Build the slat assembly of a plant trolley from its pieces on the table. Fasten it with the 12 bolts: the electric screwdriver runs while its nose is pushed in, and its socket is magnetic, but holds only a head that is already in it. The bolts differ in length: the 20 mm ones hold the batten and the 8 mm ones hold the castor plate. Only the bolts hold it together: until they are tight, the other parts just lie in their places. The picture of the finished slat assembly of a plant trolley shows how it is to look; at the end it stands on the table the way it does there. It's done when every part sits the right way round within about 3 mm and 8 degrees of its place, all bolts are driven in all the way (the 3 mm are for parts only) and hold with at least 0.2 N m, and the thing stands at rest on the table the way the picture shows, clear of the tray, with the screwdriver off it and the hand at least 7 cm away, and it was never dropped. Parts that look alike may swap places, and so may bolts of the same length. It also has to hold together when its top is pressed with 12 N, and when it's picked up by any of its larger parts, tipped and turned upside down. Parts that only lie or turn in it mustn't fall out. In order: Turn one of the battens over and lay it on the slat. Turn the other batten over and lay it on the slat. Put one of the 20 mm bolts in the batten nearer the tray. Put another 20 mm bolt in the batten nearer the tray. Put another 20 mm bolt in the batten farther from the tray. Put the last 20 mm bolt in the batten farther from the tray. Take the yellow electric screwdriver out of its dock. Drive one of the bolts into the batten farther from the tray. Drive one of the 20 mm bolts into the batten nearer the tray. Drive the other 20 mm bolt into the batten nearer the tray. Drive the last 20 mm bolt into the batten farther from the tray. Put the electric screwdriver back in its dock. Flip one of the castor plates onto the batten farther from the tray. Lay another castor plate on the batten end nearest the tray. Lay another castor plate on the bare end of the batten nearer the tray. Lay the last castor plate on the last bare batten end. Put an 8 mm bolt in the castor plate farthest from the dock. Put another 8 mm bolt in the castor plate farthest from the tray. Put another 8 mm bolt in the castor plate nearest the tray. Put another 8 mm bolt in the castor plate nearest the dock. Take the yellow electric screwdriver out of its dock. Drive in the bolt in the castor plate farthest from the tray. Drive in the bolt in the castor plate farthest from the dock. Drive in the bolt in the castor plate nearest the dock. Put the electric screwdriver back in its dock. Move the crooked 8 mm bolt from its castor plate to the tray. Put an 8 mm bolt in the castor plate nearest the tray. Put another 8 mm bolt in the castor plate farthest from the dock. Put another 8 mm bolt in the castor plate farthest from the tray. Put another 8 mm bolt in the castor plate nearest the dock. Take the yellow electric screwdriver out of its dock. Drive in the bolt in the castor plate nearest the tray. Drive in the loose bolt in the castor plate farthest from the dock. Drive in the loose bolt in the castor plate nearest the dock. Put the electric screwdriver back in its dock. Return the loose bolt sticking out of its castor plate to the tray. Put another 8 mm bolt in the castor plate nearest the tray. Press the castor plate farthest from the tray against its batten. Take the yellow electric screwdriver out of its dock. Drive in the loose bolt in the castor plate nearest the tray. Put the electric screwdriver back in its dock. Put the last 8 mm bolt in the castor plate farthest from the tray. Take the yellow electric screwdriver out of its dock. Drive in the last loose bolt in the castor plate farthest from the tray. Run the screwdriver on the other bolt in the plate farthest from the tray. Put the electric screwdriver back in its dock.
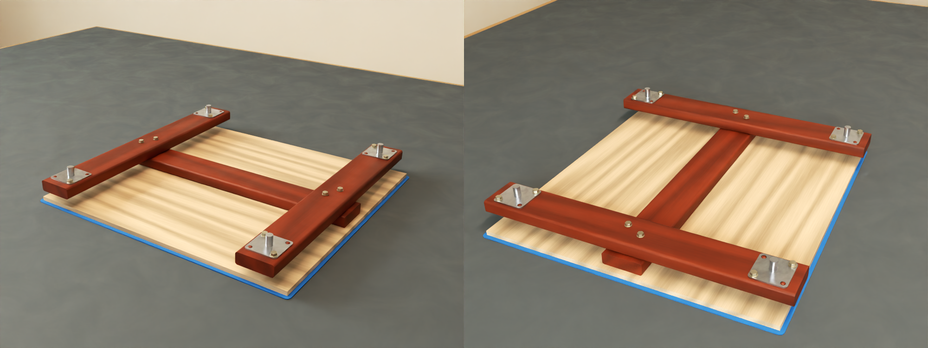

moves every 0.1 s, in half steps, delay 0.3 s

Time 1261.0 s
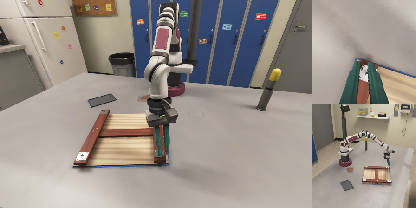C531 R504594329505597477401501484014

R500498500500508500500
R500500500500504500500
R500500500500502500500
R500500500
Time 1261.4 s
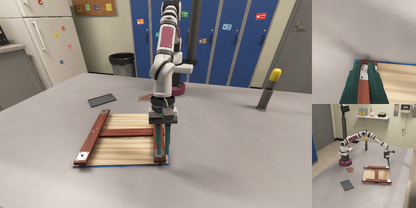C531 R504593329500597476400500501014

hold
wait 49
R500500500500498500500
R500500500500492502500
R500500500500482504500
